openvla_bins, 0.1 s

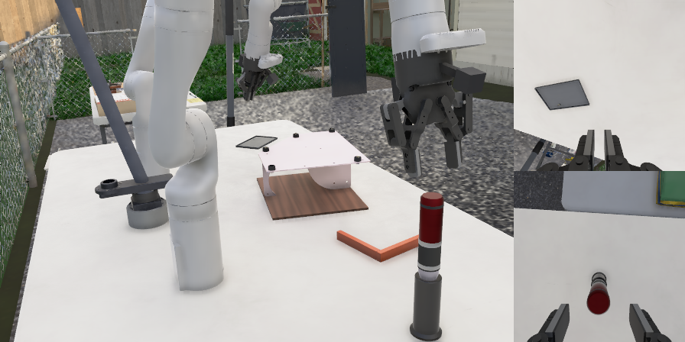R 244 -18 707, 15 98 11, -93 18 -34, 60. L -24 -251 1651, -16 74 65, -71 37 -60, 10. Camera 510, -6 -95 -32

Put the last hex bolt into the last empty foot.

128 128 128 128 128 128 180 128 127 138 121 136 134 30
